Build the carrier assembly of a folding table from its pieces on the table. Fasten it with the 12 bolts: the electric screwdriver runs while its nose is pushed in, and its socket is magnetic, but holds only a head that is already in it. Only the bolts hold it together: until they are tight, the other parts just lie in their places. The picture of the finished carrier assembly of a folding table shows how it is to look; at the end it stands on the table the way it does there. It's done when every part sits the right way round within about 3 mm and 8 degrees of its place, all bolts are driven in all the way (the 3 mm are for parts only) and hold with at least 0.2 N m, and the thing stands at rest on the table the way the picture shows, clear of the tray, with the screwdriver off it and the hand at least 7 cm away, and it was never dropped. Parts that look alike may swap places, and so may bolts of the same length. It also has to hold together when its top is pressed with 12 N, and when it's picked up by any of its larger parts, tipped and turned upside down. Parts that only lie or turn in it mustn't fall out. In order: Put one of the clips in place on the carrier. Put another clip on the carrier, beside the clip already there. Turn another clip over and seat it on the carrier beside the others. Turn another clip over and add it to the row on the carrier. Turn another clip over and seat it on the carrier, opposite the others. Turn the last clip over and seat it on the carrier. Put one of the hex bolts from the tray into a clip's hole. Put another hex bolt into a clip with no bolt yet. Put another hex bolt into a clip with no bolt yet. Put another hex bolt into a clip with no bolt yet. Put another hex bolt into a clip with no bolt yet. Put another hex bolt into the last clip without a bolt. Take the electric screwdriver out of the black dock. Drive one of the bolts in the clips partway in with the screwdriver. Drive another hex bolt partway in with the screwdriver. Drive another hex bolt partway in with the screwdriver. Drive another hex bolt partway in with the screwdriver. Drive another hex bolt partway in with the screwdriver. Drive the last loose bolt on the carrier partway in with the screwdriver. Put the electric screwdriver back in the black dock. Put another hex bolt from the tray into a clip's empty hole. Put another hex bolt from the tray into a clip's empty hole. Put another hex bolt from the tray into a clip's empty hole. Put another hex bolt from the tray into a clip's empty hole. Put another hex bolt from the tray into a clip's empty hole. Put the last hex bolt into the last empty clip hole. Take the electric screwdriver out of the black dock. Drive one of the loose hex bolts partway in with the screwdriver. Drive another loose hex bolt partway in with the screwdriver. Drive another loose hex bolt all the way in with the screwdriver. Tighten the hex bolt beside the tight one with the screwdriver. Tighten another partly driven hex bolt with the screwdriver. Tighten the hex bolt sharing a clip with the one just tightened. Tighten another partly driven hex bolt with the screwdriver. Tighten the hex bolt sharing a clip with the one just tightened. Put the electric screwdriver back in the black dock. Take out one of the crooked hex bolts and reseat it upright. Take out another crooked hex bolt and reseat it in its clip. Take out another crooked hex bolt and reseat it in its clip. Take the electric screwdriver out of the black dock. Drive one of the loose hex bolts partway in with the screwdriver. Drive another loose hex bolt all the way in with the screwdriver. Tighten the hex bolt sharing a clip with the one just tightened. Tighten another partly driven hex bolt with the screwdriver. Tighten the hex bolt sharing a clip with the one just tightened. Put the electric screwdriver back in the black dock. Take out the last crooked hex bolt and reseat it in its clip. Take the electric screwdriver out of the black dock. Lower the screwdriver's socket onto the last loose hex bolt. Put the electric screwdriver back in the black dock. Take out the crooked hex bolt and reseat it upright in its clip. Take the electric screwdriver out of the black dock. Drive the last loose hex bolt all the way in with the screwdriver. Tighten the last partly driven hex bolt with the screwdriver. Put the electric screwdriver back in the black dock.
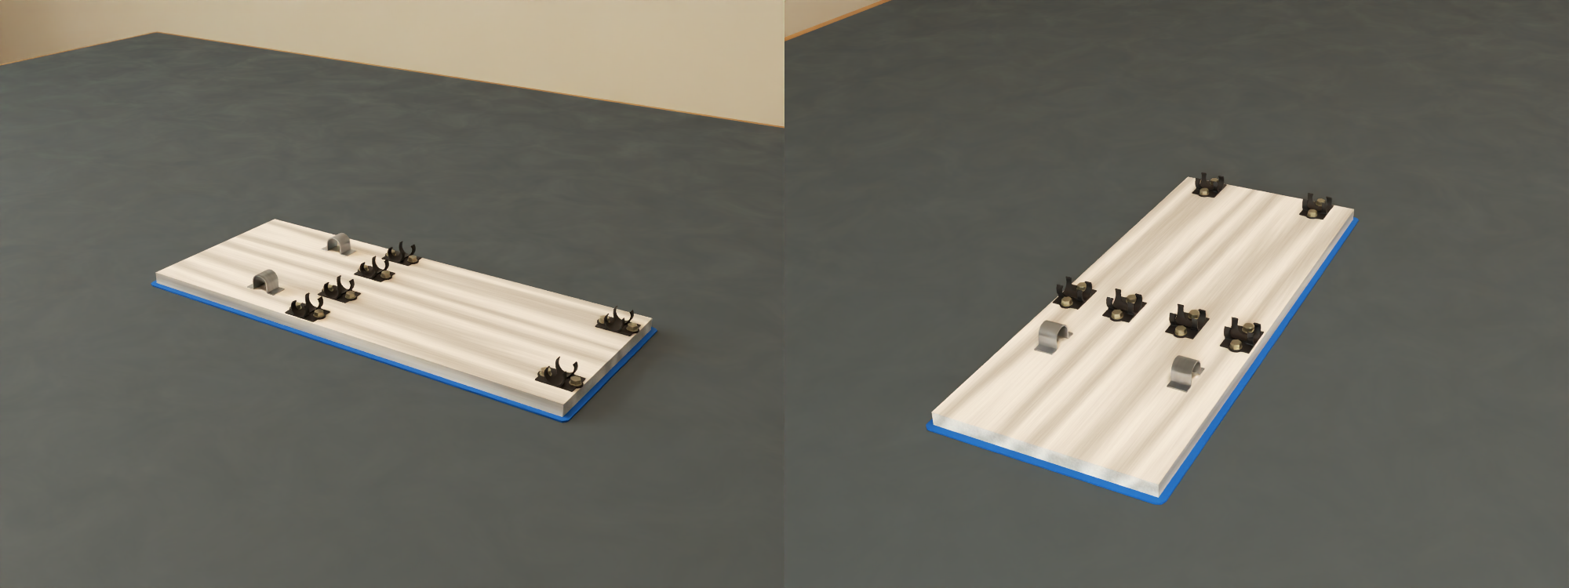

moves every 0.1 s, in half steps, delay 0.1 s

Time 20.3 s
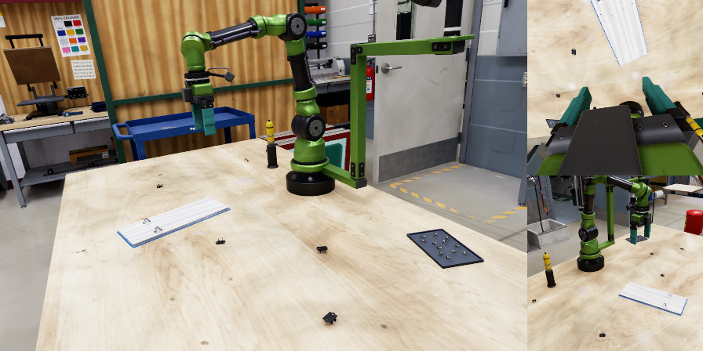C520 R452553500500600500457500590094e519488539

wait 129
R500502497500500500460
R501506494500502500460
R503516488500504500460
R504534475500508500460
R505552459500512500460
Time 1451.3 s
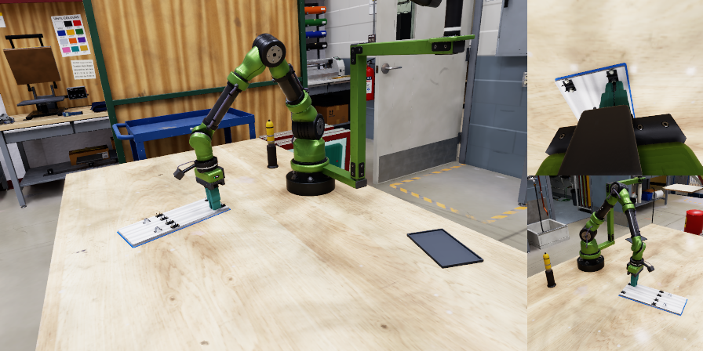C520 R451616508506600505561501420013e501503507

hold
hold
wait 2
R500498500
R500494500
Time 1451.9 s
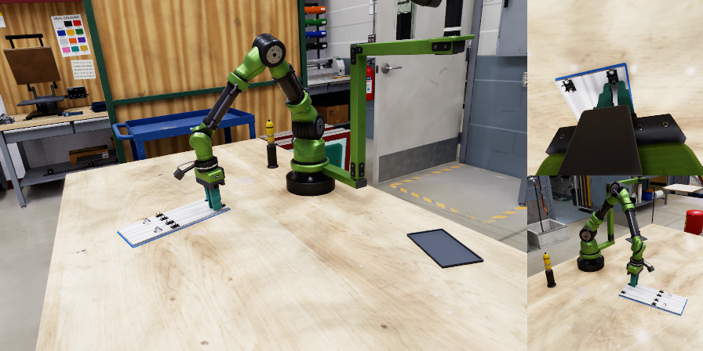C520 R451616508506600505561501420013e501502508

R499486498
R499482498
R499486498
R500492500
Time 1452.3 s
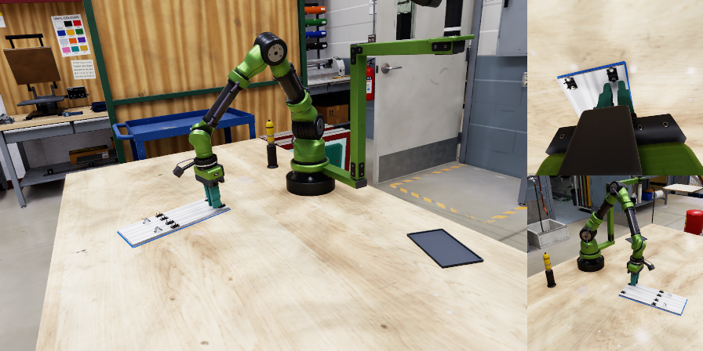C520 R451613508505600505561501420013e503501509

hold
R500500500
hold
hold
Re506504488
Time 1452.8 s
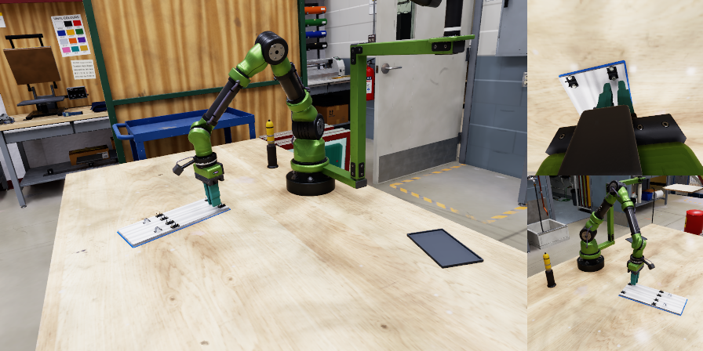C520 R450613508505600505561501420013e503501509

hold
hold
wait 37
R500498500
R500494500
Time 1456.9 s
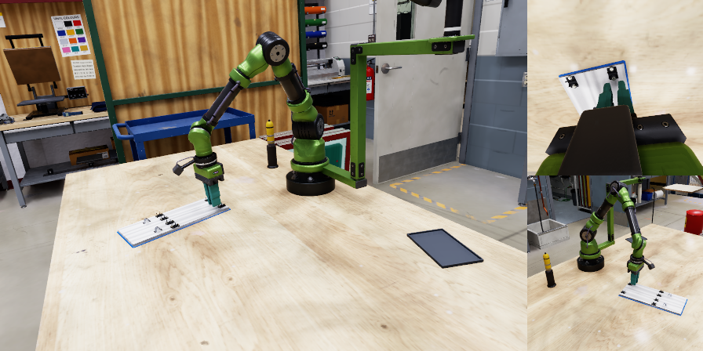C520 R450613508505600505561501420013e504502507

R500486500
R500472503
R500462507500498500500
R504464522500492500500
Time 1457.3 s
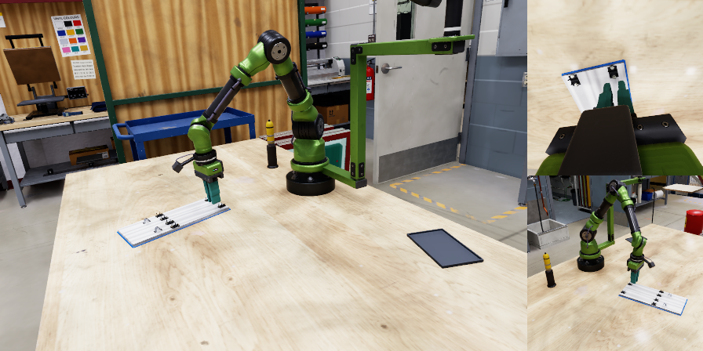C520 R450608508505600505561501421013e506499510

R508470541500486500500
R510470569502478499500
R513466589502472499539
R517464602502468499500
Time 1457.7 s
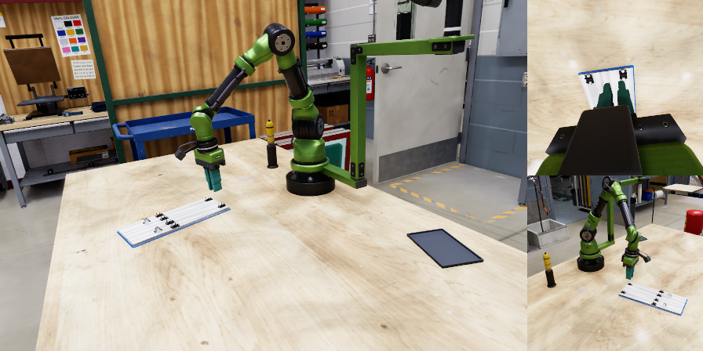C520 R452601519505600506570501429013e510493520

R519464605503468498500
R523464604505468496500
R525464603505470496500
R528464601505472496500
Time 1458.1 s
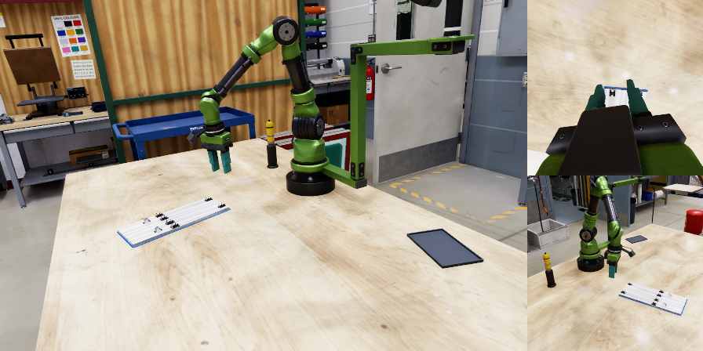C520 R457593541504600509585501448052e517489536

R530464597506476495500
R538464593508478494500
R541464591509480496500
R544464589510482497500
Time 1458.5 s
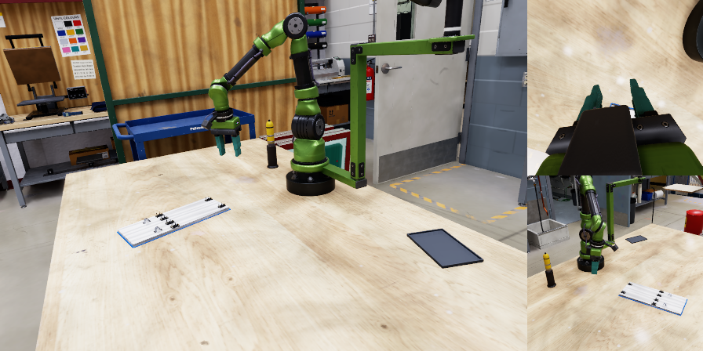C520 R464585562505599514593500464052e529487552

R549462585512486496500
R553462583514490495500
R556462581515490494500
R561460577518492494500
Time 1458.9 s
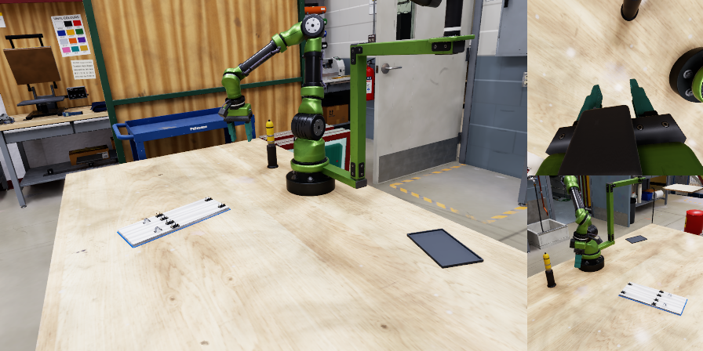C520 R474578580505597522596501474052e545491564

R566460574518494494500e576526517
R566460571518496494500
R565462566516498495500
R558468557515500497500
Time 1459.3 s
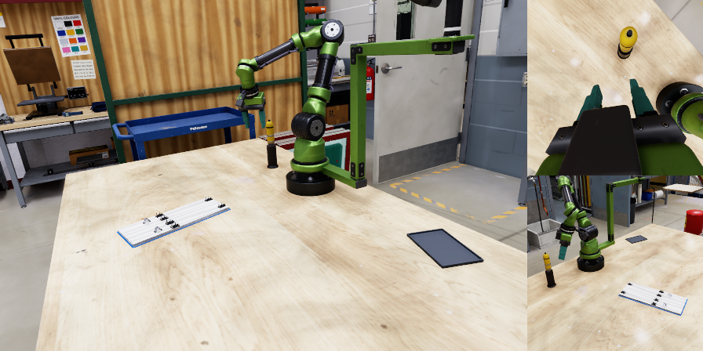C520 R488569596507594534598501478052e561497565

R546476543512500496500
R528492529509500496500e520508493
R514506519
R505512511
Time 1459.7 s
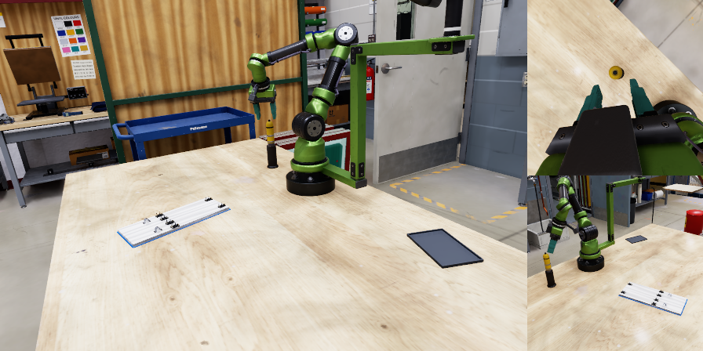C520 R497566604509591541598500479052e566499564

R502510506
R500506503
hold
hold
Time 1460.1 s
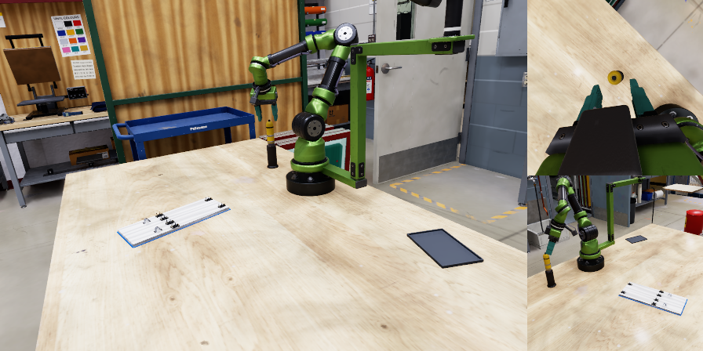C520 R497568605509591541598500479052e566499564

R500500500
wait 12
R500502500
R501504502
R501510504
R503520510
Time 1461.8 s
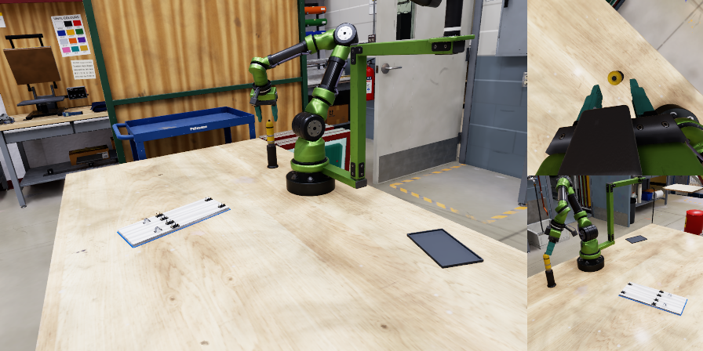C520 R497569606509591541598500479052e566499564

R503532515
R504540519
R504542519
R505538516
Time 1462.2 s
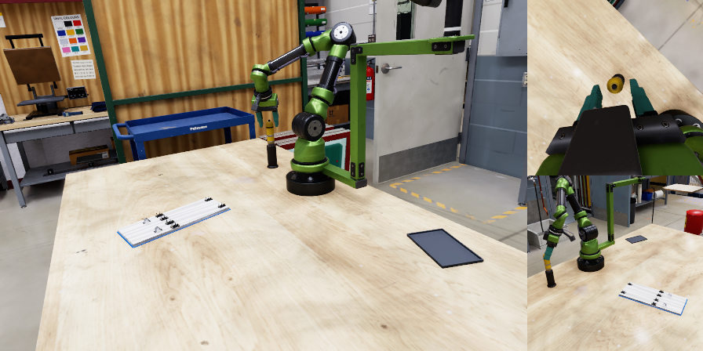C520 R498577609509591541598500479052e563498565

R503532515
R504528512
R503526510
R504526512
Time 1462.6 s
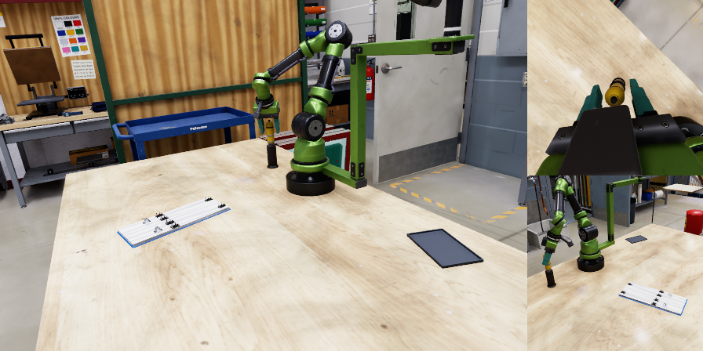C520 R499583612509591541598500479052e560496566

R503524510
R501520509
R500516507
R501510504
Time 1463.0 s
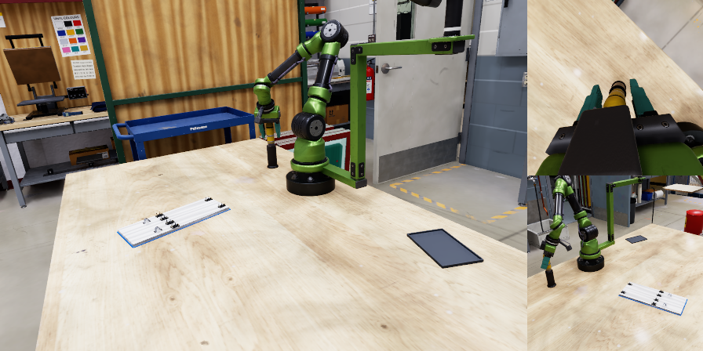C520 R499588614509591541598500479052e556495567

R501504502
hold
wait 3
Re404448394
hold
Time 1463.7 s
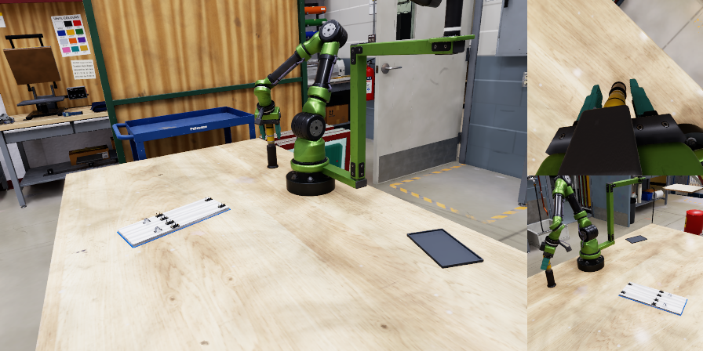C520 R499588614508591541598500479052e552492561

hold
hold
hold
hold
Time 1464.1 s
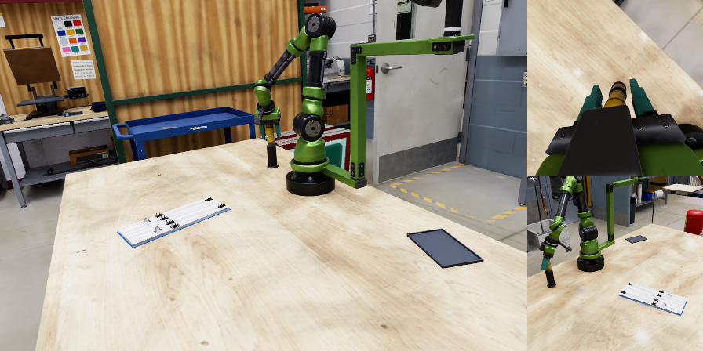C520 R499588615509591541598500479052e544489554

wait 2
R500500500500500500460
R500500500500500500460
R500500500500500500460
hold
R500500500500500500460
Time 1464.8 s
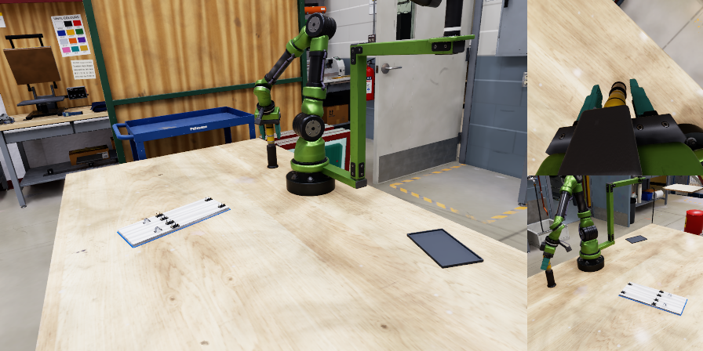C520 R499588615509591541598500479043e544489554

R500500500500500500464
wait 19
R500498500
R500494500
R501480502
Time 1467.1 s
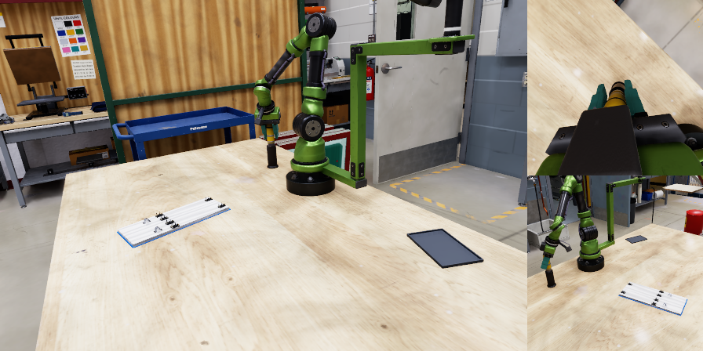C520 R499588615509591541598500479034e545489554

R500464500
R500448500
R498438501
R498432501
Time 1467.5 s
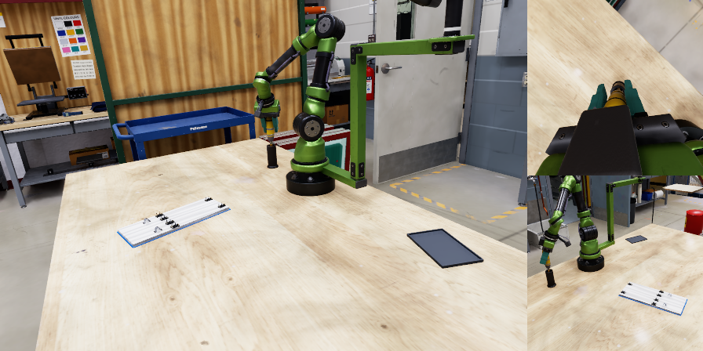C520 R499578615509591541598500479034e554491554

R500432500
R500432500
R500432500
R494434499e513506498
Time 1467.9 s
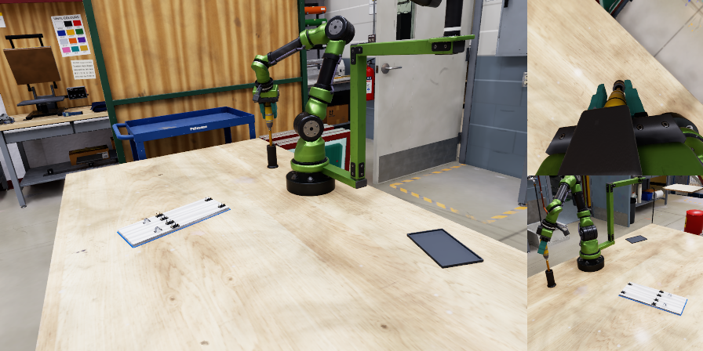C520 R499563614509591541598500479034e560493552

R489440495500498500500
R474454484500494500500
R456472473500490500500
R437492461500486500500
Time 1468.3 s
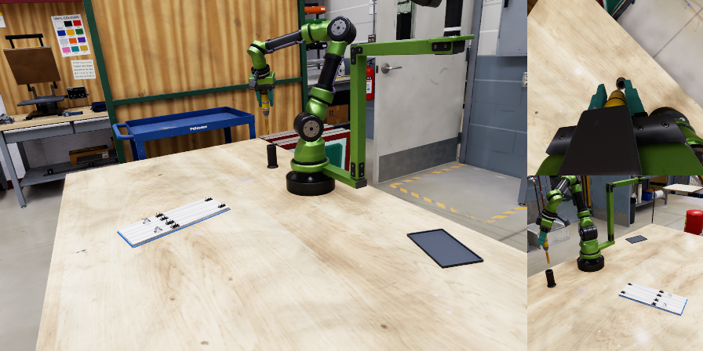C520 R494553611507591542599500483034e559493553

R424506453500484500500
R420516447500482500500
R420518444500482500500
R422518443500480500500
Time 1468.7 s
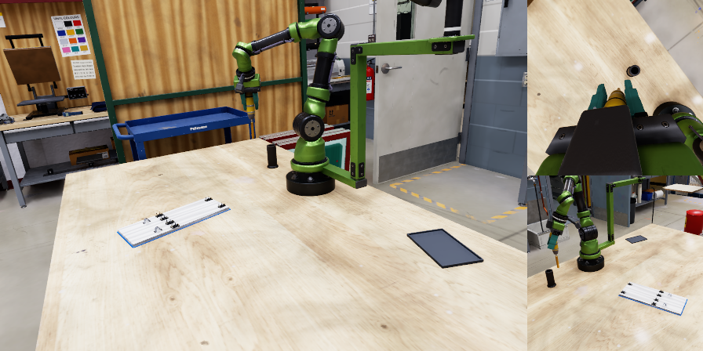C520 R477556600502591542600500495034e549490553

R423518442500480500500
R427518440498482501500
R430520434500482503500
R435520431501480502500
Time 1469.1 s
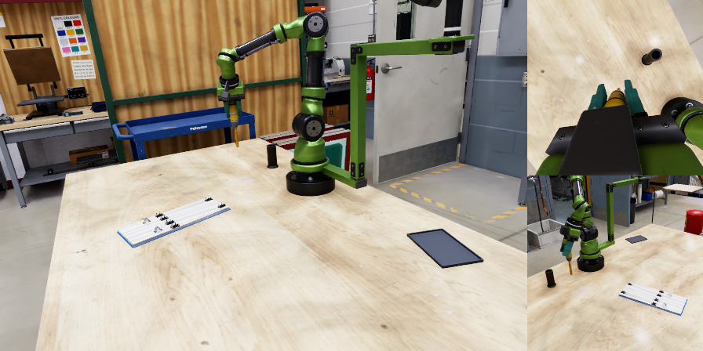C520 R461560587496591542600500509034e538488551

R436520428500480500500
R438520424498482501500
R440518420498482501500
R445518417500480500500
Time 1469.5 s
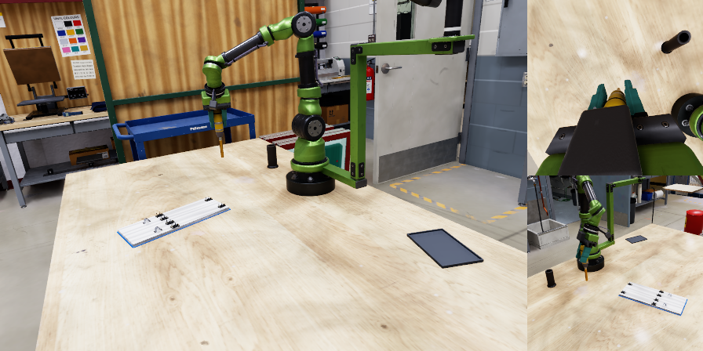C520 R448565571490591541597500523034e527487547

R447518413500480500500
R452520409498482501500
R454520405498482501500
R457520403500482500500
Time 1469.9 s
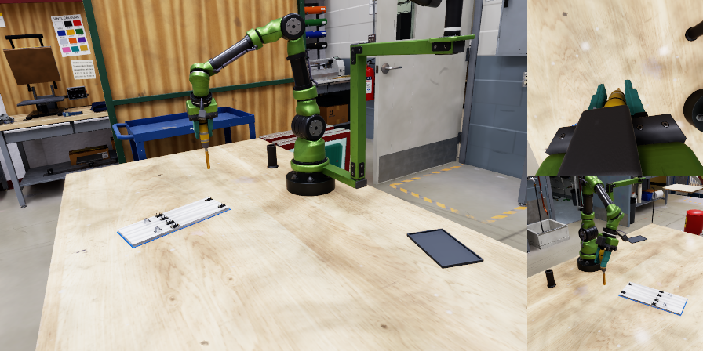C520 R437569552485591540593500536034e518488540

R460520400500482500500
R464518395500480500500
R466518391498480501500
R469520389498482501500e465520449
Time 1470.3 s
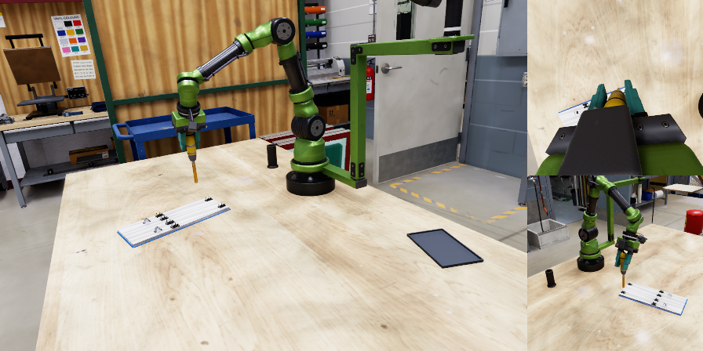C520 R429574529479591537587500549034e509491532

R471520388500482500500
R472518389500482500500
R475516397498482501500
R480518418498486501500
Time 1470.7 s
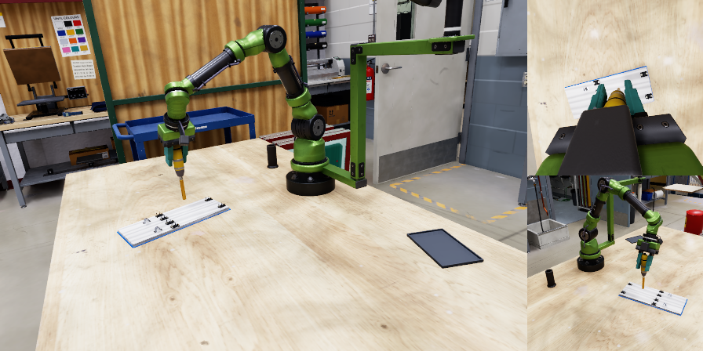C520 R423578506475591534580500560034e502496520

R487520441500490500500
R491524467500494500500
R495528486
R499524498
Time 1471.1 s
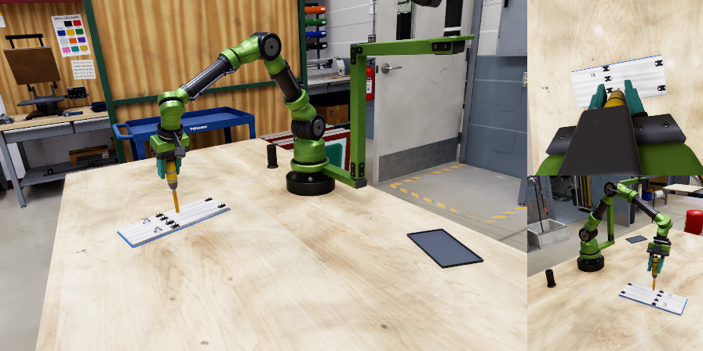C520 R421583497473591533577500564034e498500516

R500516500
hold
hold
hold
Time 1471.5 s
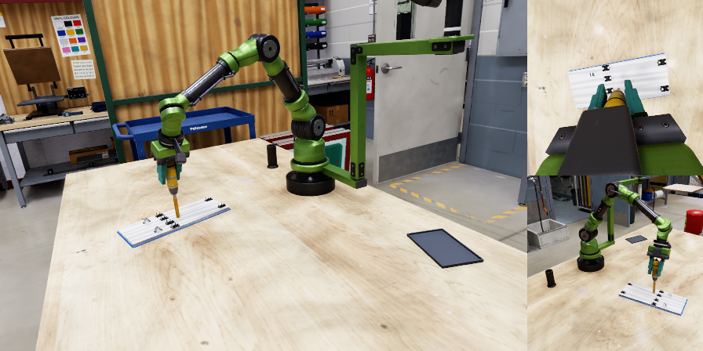C520 R421586497473591533577500564034e497501515

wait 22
R500500500
R500502500
R500506500
R500506500
R500506500
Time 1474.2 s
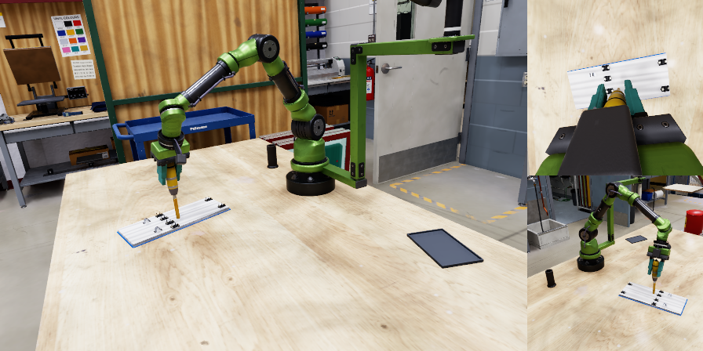C520 R421587497473591533577500564034e497501514

hold
R500502500
hold
R500502500
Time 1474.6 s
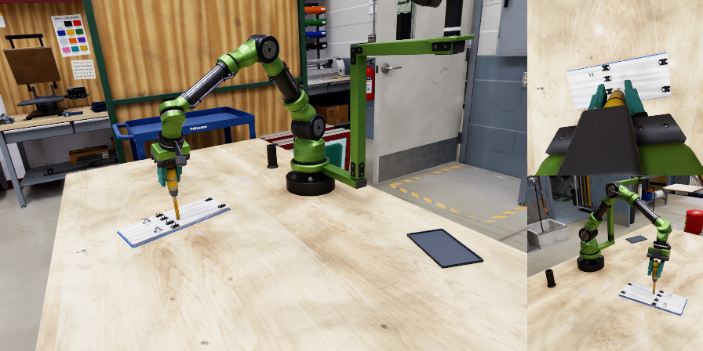C520 R421587497473591533577500564034e497501514

hold
hold
hold
hold
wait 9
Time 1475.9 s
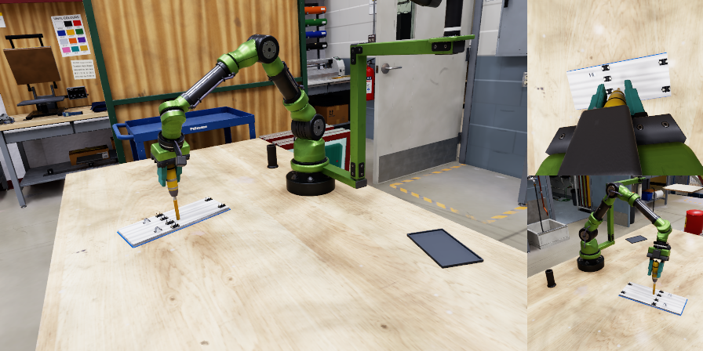C520 R421587497473591533577500564034e497501514

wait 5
R501500502
hold
R500498500
hold
R499494498
R500492500
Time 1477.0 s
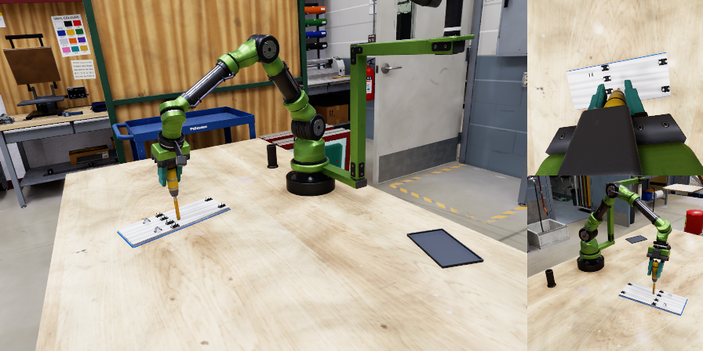C520 R421587497473591533577500564034e497501514

R500492500
R500492500
R499492498
R499492498
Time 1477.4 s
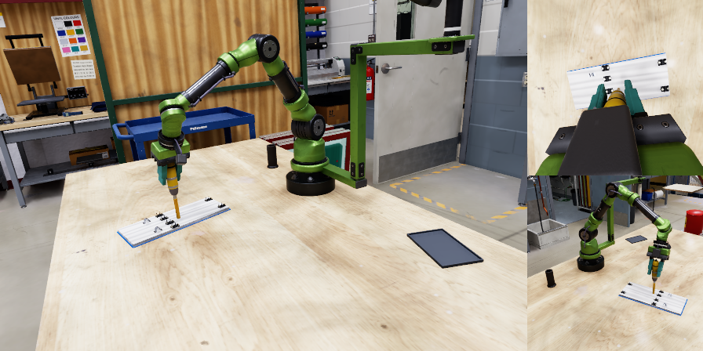C520 R421586497473591533577500564034e497501515

R500492500
R500492500
R500494500
R500494500
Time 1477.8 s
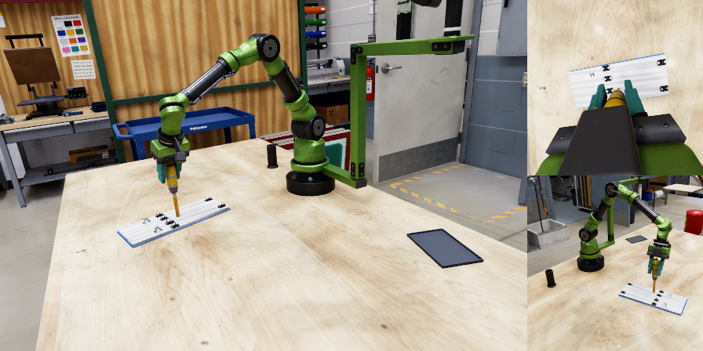C520 R421585497473591533577500564034e498500515

R500492500
R499490498
R495490494
R489494488
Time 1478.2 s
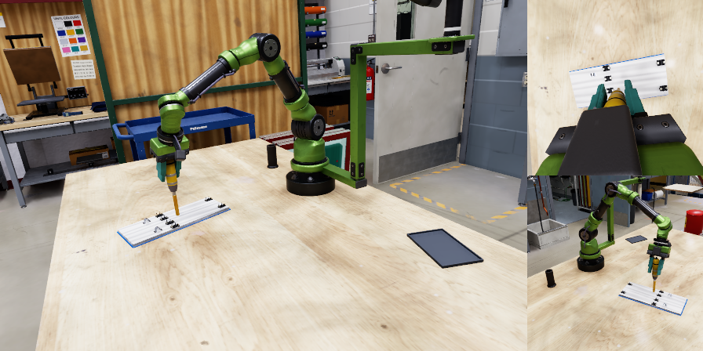C520 R421583497473591533577500564034e498500515

R478498476
R470500465
R466500460
R467500462501500502500
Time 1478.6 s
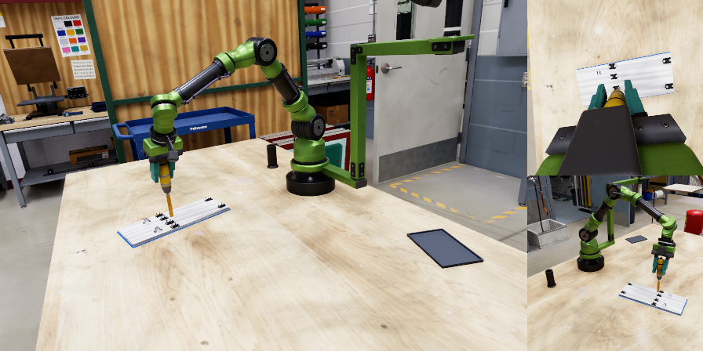C520 R416583491473591533577500563034e493505510

R477500472
R488500487
R495498496
R499500498
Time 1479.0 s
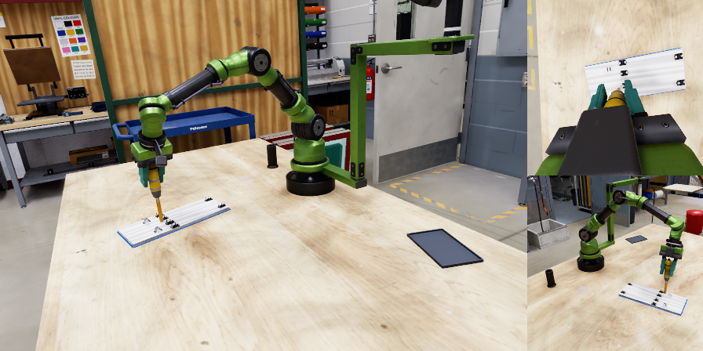C520 R412583487473590534577500563034e490509508

hold
hold
R500498500e513504481
hold
hold
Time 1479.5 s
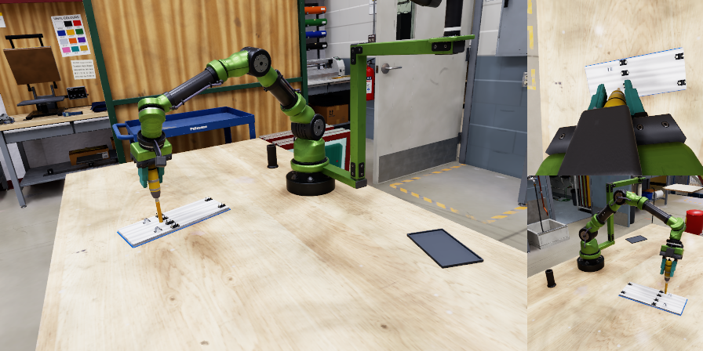C520 R412583486473590533577500563034e492509505

hold
hold
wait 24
R501500502
R502500503
